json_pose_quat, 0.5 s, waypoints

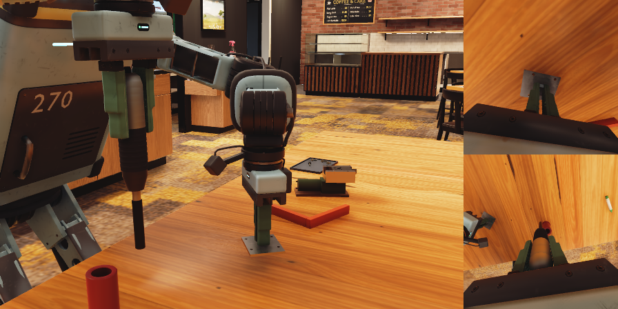R 498 -266 279, 0 0 -100, 0 -100 0, 32. L 545 -13 54, 0 0 -100, -64 77 0, 7. Base. Camera 849 -661 369, -47 85 -24, 87 49 -1
{"right": {"position": [0.498, -0.266, 0.279], "rotation": [0.001, 1.000, -0.001, 0.002], "gripper": 0.032}, "left": {"position": [0.545, -0.013, 0.054], "rotation": [0.001, -0.340, 0.940, -0.001], "gripper": 0.007}, "base": [0.000, 0.000, 0.000]}

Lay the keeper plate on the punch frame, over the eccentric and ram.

{"right": {"position": [0.498, -0.265, 0.280], "gripper": 0.000}, "left": {"position": [0.544, 0.169, 0.079], "rotation": [-0.001, -0.586, 0.810, -0.001], "gripper": 0.000}}
